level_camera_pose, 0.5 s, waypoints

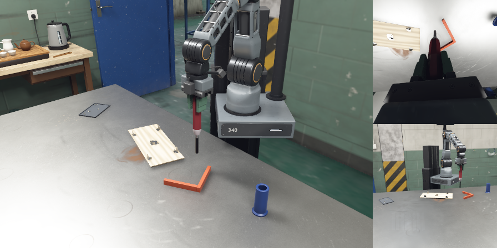R 29 461 1002, 0 100 0, 70 0 -71, 28. Base. Camera 1477, -1 47 88, 100 2 0
R507615500500600500570500429028 B500500500

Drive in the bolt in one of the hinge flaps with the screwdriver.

R490620522500600500553500415000
